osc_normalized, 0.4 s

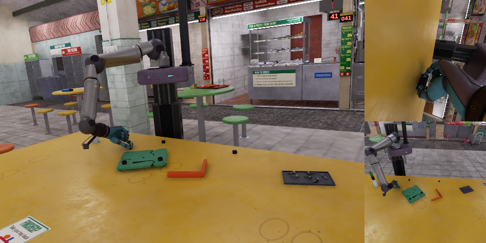R 367 -113 17, -12 78 -62, -99 -15 0, 28, tips 15 18 124, 15 79 125, 7 43 68, -10 40 60, -21 40 54. Base. Camera 1673 361 421, -96 -15 -22, -13 99 -8

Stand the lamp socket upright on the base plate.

[0.001, 0.001, 0.025, 0.000, 0.000, 0.000, 0.74, 0.000, 0.000, 0.000, 0.000, 0.000, 0.000, 0.000, 0.000, -0.018, 0.000, 0.003, -0.008, -0.002, 0.008, -0.017, 0.000, 0.000, 0.000]
